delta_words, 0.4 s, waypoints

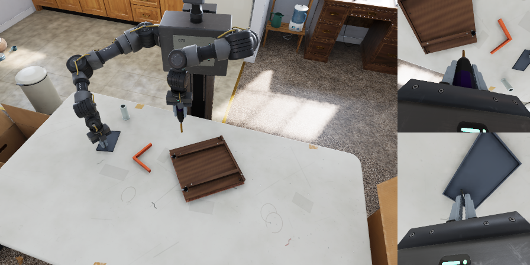R -512 1137 872, 0 100 0, 73 0 68, 8. L -77 868 851, 0 100 0, -99 0 11, 33. Base. Camera 1166, 1 76 65, 100 -1 0

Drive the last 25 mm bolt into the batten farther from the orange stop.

R left 1 down 9 away 2 open 1 L up 1 tipaway 0 close 33 B500500500
